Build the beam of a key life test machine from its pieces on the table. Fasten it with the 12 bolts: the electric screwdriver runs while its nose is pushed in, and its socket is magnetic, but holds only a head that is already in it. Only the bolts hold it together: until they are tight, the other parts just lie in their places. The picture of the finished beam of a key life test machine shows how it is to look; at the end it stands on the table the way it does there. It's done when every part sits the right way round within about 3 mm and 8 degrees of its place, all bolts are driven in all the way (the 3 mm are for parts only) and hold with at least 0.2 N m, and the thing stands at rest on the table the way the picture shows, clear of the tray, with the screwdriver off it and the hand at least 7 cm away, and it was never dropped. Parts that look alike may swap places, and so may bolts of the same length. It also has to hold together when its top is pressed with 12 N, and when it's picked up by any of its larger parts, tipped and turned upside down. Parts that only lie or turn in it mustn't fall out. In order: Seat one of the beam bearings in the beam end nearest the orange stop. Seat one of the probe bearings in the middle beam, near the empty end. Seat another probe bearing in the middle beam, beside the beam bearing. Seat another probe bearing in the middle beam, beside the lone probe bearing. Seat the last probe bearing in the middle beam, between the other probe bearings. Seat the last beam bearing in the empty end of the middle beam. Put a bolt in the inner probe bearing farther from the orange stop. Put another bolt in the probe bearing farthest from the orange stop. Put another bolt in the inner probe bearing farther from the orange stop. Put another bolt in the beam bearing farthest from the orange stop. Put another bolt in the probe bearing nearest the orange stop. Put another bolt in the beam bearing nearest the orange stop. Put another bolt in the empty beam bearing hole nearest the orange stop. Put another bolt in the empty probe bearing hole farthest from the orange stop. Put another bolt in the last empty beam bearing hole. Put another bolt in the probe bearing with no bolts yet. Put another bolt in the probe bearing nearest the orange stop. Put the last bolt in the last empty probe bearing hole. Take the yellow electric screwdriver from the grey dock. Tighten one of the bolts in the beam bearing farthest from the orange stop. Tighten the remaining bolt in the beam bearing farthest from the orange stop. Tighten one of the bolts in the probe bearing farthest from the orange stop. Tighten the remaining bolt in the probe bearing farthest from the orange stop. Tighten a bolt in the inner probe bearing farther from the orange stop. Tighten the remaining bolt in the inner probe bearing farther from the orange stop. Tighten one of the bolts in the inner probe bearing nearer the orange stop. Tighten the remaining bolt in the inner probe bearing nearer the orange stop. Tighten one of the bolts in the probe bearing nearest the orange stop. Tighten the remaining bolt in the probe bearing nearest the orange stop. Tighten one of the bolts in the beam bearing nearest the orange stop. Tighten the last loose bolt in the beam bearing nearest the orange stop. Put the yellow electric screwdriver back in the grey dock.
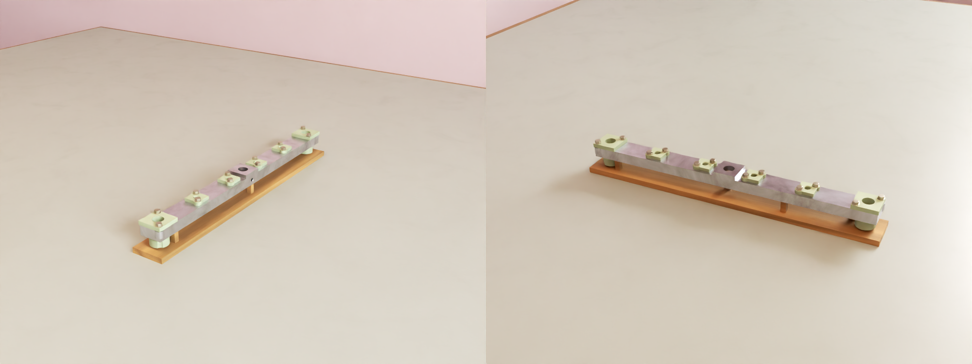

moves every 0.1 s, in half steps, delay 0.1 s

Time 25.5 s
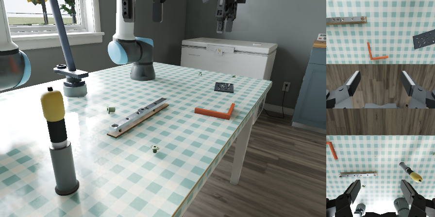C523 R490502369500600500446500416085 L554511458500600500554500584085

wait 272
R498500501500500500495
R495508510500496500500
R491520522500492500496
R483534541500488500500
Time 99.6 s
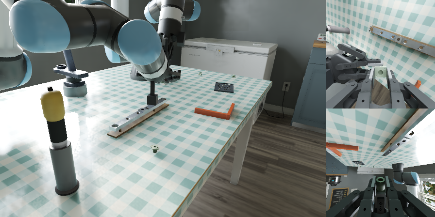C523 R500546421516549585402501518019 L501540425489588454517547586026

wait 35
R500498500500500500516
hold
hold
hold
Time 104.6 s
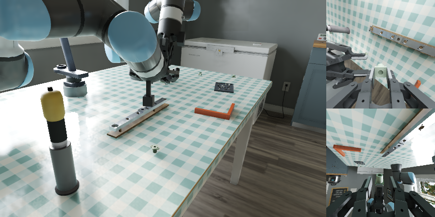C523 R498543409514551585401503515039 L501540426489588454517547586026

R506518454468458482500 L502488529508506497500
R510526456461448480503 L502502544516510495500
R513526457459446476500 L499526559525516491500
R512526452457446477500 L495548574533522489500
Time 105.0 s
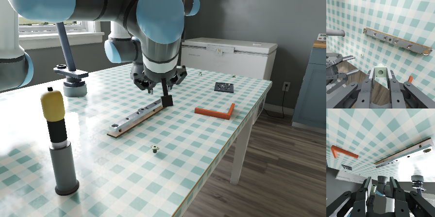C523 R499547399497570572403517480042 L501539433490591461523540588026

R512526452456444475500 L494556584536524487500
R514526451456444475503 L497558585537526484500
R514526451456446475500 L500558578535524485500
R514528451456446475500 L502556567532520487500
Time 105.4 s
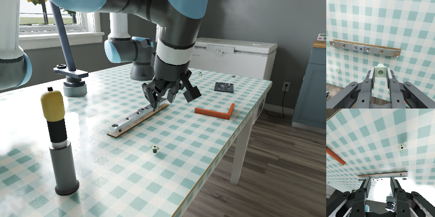C523 R501553388488589543425520438045 L501551451495599487543514589026

R511528450456446475500 L504550547524514492500
R510530451456448475500 L503544527514508496500
R511532460463456478500 L502538511
R510534470473468484500 L501532502
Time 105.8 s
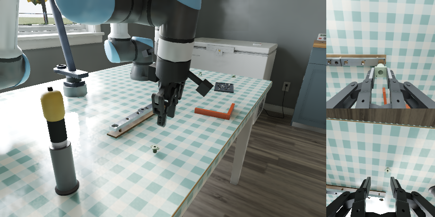C523 R504559377495599511458508410045 L501562460499600502551499586026

R505530485482482490500 L500524500
R502524496491492496500 L500516500
R501514502
R500506500499500498500
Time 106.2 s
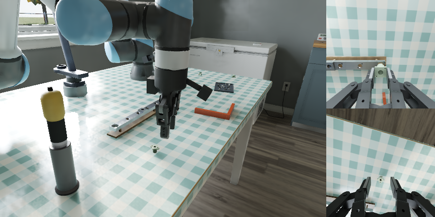C523 R505565374499600501470500405045 L501567460499600502551499586026

hold
hold
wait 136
L503504501
L503506501499500503500
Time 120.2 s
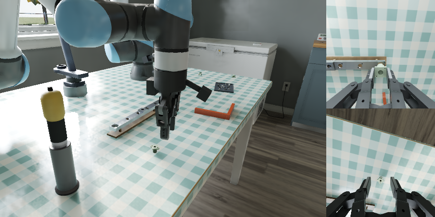C523 R505566374500600500469500405045 L501566460499600502551499586025

L502506499
L502504499
L500506500
L500506500
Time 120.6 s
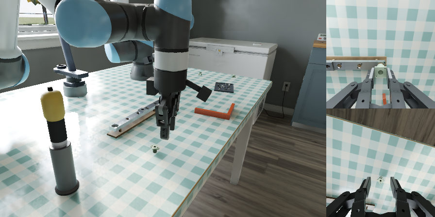C523 R505566374500600500469500405045 L502568460498600502551500586025

L500506500
hold
L500500500
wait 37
L499500503
L499502503
L498502501
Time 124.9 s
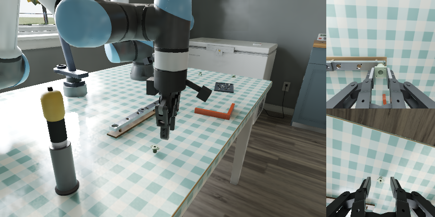C523 R505566374500600500469500405045 L502568460498600502551500586025

L497502502
L497504502
L498502501
hold
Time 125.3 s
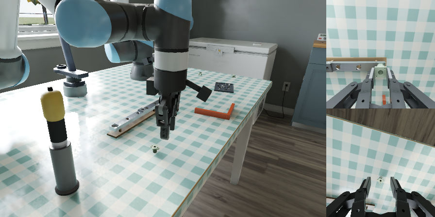C523 R505566374500600500469500405045 L501569460498600501551500586025

L502500499
hold
hold
L501498502
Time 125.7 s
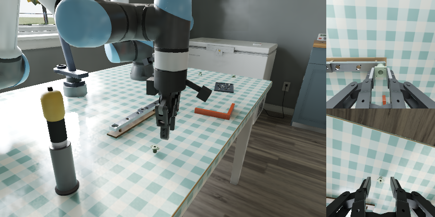C523 R505566374500600500469500405045 L501569460498600502551500586025

L499500503
hold
L500504500
L500504500
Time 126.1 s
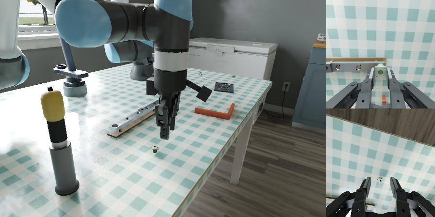C523 R505566374500600500469500405045 L501569461498600501551500586025

L500504500
L500504500
L498506501
L498508501
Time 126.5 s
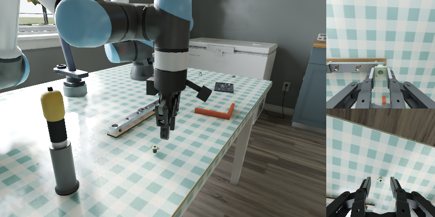C523 R505566374500600500469500405045 L501570461498600502551500586025

L500510500
L502512499
L502510499
L502510499
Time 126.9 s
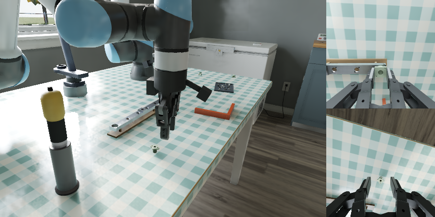C523 R505566374500600500469500405045 L501572461498600502551500586025

L502510499
L502508499
L500506500
L500508500
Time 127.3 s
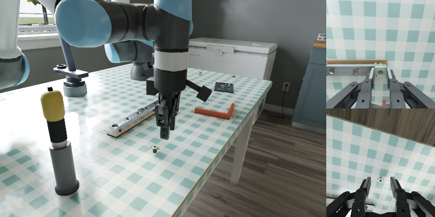C523 R505566374500600500469500405045 L502573461498600501551500586025

L500510500
L500500500
hold
hold
hold
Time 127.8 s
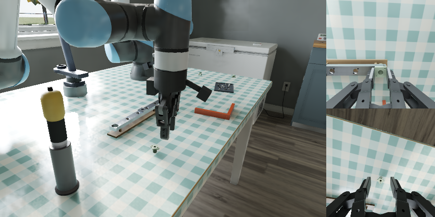C523 R505566374500600500469500405045 L502573461498600502551500586025

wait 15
L500498500
L500498500500500500515
L500500500500500500508
hold
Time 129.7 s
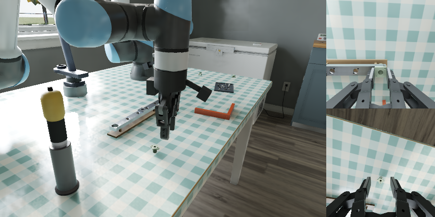C523 R505566374500600500469500405045 L501573461498600502551500586026

hold
hold
L500498500
L500492500
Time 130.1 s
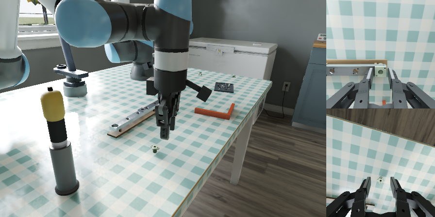C523 R505566374500600500469500405045 L501573461498600502551500586034

L500480500
L500472500
L501470502
L501474502
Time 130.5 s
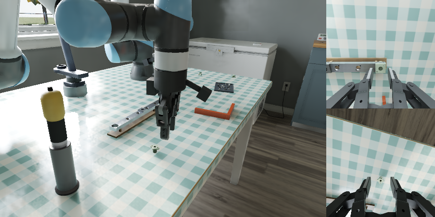C523 R505566374500600500469500405045 L501569461498600501551500586034

L500486500
hold
hold
hold
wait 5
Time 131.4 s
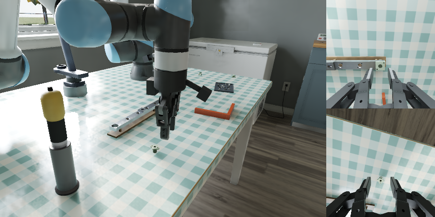C523 R505566374500600500469500405045 L502566461498600502551500586034

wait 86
R498500501500498500496
R496502500500494500500
R492504503500486500500
R486506504500476500500
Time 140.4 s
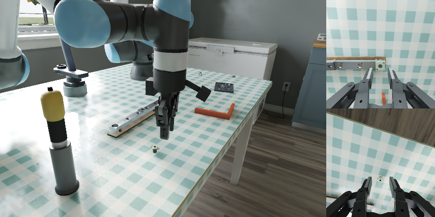C523 R504566375500600500475500403041 L502566461498600502551500586034

R483508506500468500496
R481508507500466500500
R482508509500464500500
R482508509500464500500
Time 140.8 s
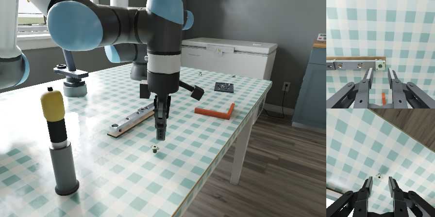C523 R500568376500600500497500400037 L502566461498600502551500586034

R483514506500470500500
R485520502500478500500
R491522501500484500500
R494520501
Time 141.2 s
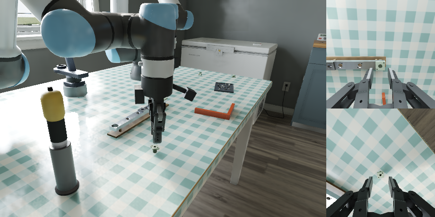C523 R497571377500600500518500402037 L502566461498600502551500586034

R498514501
hold
R500502500
hold
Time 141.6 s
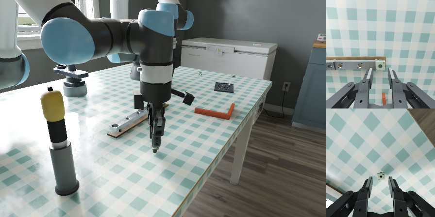C523 R496574377500600500519500402037 L502566461498600502551500586034

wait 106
R500504500
R500510500
R498516501
R498518501
R500514500
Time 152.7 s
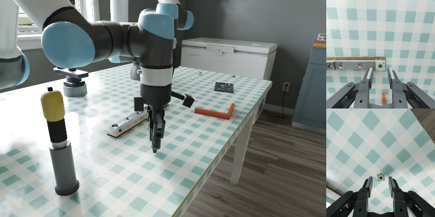C523 R496576377500600500519500402037 L501566461498600502551500586034

R502508499
hold
hold
R500500500500500500475
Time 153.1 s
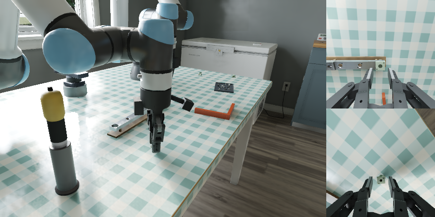C523 R496578377500600500519500402037 L501566461498600502551500586034

hold
hold
hold
hold
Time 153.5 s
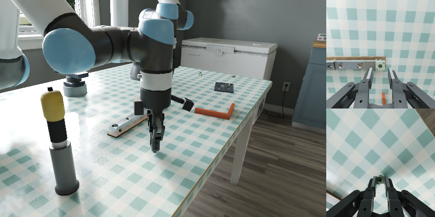C523 R496578377500600501519501402019 L502566461498600502551500586034

hold
R500500500500500500490
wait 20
L501500502
R500494500 L505502511500498500500
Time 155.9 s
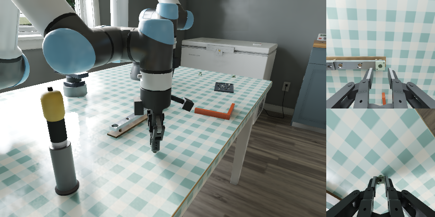C523 R496578377500600501519500402019 L502566461498600502551500586034

R500488500 L510502524500494500504
R499472498 L520500551500488500500
R497456499 L530498574500482500500
R498446501 L537496585500476500500
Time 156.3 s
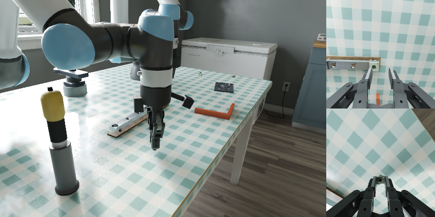C523 R496575377500600501519500402019 L504566467498600501547500588038

R498448504 L542494589502476499500
R493452511500506500500 L546494592502476499500
R486460523500516500500 L547494591502476499500
R470474547501530502500 L548496595502474499500
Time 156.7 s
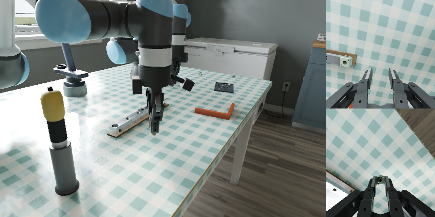C523 R495563378501600500518500402019 L513565486498600500530500595038

R454488569501544502500 L545498597503474498504
R447496578498552501500 L546498596503476498500
R446502579500556500500 L548494595502476499500
R447502578501558502500 L545496594503476501500
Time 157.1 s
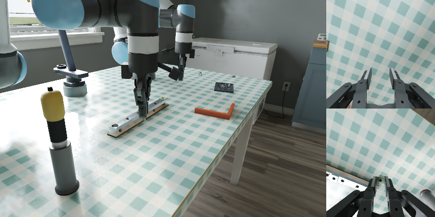C523 R486560392500600500487500401019 L524565507498600500512500599042

R446502576501556502500 L543496591503476498500
R455506564501546502500 L543496591503474498500
R469514548502534499500 L545494594502474499500
R483524530503520501500 L546494596503476501500
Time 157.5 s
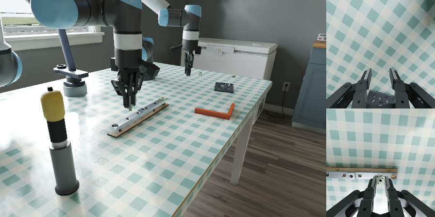C523 R474561409500600500446500416019 L534564530499600499490501600042

R495530515501508502500 L547492593504476500504
R500530504500502500500 L544494593503474498500
R500524500 L542498594502474499500
R500514500 L544496593502476499500
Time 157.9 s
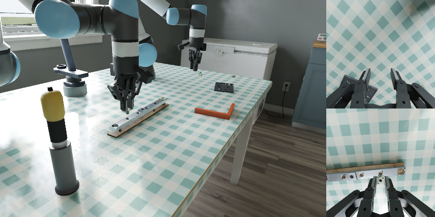C523 R473567412500600500441500420019 L543563548499600499474500596045

L545492594502476499500
L546494592503476501500
L547496591503476501500
L547498593503476498500
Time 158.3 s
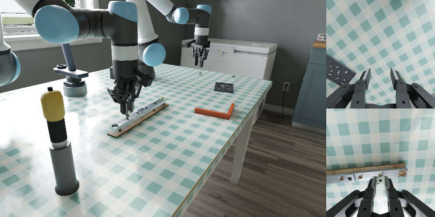C523 R473568412500600500441500420019 L553561569499600499456500590046

L545500594503476498500
L543502591502476499500
L543502587502476499500
L535508568502482499500
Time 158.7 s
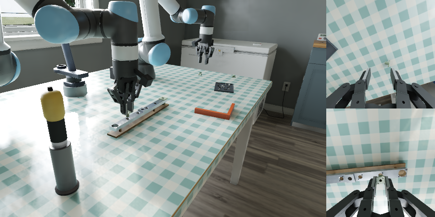C523 R473568412500600500441500420019 L563561589500600500441500580046

L523518544502488499500
L511522521
L503518508
L500510500
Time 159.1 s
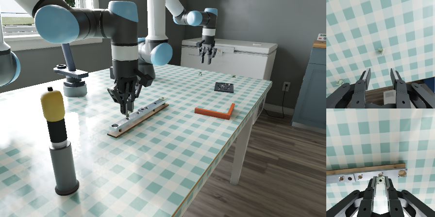C523 R473568412500600500441500420019 L568565600500600500433500574046

hold
hold
L500500500
hold
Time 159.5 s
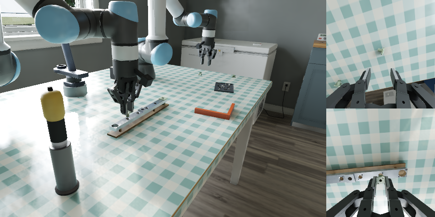C523 R473568412500600500441500420019 L568566600500600500433500574046

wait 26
R500504500
R501508502
R501508502
R500506500
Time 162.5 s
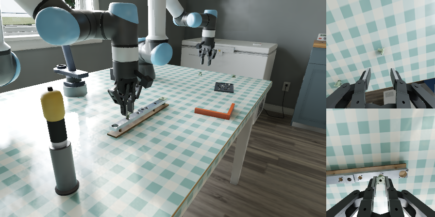C523 R473569412500600500441500420019 L568566600500600500433500574046

R498504501
R498504501
R498504501
R497506499
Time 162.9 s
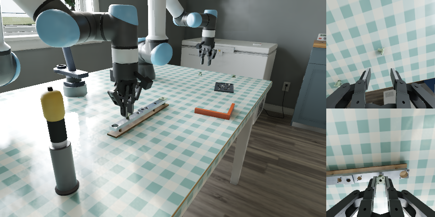C523 R473570412500600500441500420019 L568566600500600500433500574046

R497508499
R500508500
R500506500
R501508502
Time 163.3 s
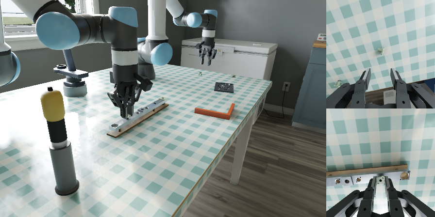C523 R473572412500600500441500420019 L568566600500600500433500574046

R501510502
R501508502
R501506502
hold
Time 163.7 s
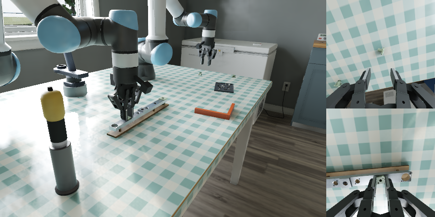C523 R473573412500600500441500420019 L568566600500600500433500574046

R500500500
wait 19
R500500500500500500514
R500500500500500500508
hold
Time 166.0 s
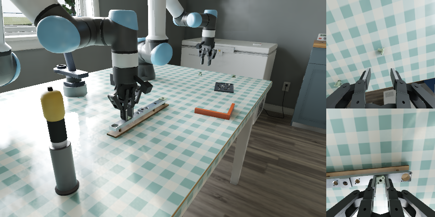C523 R473573412500600500441500420028 L568566600500600500433500574046

hold
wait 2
R500498500
R501486502
R501474502
